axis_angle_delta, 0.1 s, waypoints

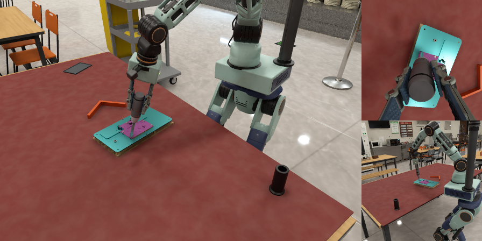R 559 -115 179, 9 -26 -96, 52 -81 27, 36. Base. Camera 1084 533 671, -63 -54 -56, -65 76 -1

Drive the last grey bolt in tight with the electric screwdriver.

rotation: 0.93 0.33 -0.16 0.2; gripper: 2.0
base: 0.1 0.0 0.0
